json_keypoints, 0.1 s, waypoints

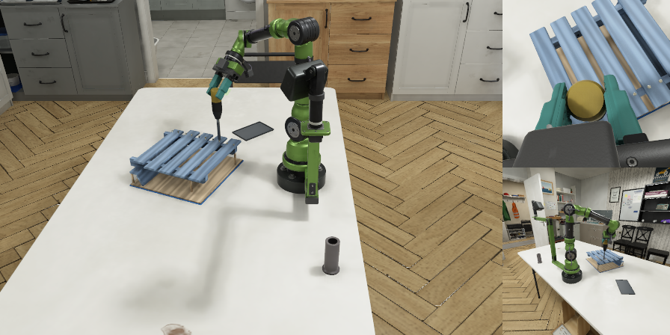R 300 -109 282, 45 55 -70, 77 -64 0, 36. Camera 27 1501 971, 8 -85 -52, -100 -8 -3
{"arm": {"points": [245.7, -174.3, 366.9, 278.6, -90.8, 282.5, 321.5, -126.6, 282.4]}}

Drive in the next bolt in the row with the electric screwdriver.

{"arm": {"points": [246.0, -174.6, 362.2, 292.4, -102.7, 277.4, 307.9, -115.5, 277.4]}}
